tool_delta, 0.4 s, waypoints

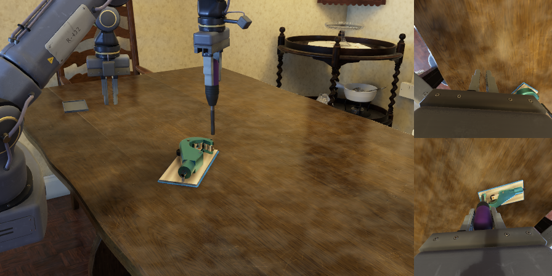R 18 301 1158, 3 100 0, -43 1 -90, 35. L -262 388 1249, 0 100 -1, 98 0 22, 13. Base. Camera 511, 0 37 93, 100 -1 0

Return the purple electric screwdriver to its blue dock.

R587616437501500459465 L499499500 B500500500
